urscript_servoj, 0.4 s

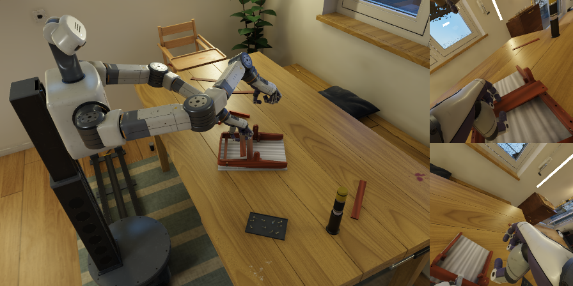R joints 93 21 -87 63 55 -83 73, 742 -169 291, 0 -1 -100, 87 -50 0, 24, tips 17 19 106, 17 74 107, 7 43 75, -10 40 66, -21 39 59. L joints 72 9 -97 67 44 -34 58, 660 -105 80, 8 -23 -97, -88 44 -18, 12, tips 16 -28 107, 18 -65 107, 6 -45 63, -10 -43 56, -22 -42 50. Torso joints 701. Base. Camera 125 -1159 1037, 27 73 -63, 91 -40 -7
servoj([1.6243, 0.3660, -1.5251, 1.1012, 0.9658, -1.4551, 1.2712]) # right
rq_move(190) # right
set_thumb([0.017, 0.019, 0.106]) # right
set_index([0.017, 0.074, 0.107]) # right
set_middle([0.007, 0.043, 0.075]) # right
set_ring([-0.010, 0.040, 0.066]) # right
set_little([-0.021, 0.039, 0.059]) # right
servoj([1.2624, 0.1556, -1.6896, 1.1695, 0.7670, -0.5878, 1.0153]) # left
rq_move(223) # left
set_thumb([0.016, -0.028, 0.107]) # left
set_index([0.018, -0.065, 0.107]) # left
set_middle([0.006, -0.045, 0.063]) # left
set_ring([-0.010, -0.043, 0.056]) # left
set_little([-0.022, -0.042, 0.050]) # left
set_torso([0.701])
set_base([0.000, 0.000, 0.0000])

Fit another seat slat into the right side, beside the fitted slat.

set_little([-0.021, 0.040, 0.059]) # right
servoj([1.2396, 0.1415, -1.6921, 1.1162, 0.8141, -0.5461, 0.9772]) # left
rq_move(255) # left
set_thumb([0.016, -0.035, 0.104]) # left
set_index([0.018, -0.058, 0.104]) # left
set_little([-0.022, -0.042, 0.051]) # left
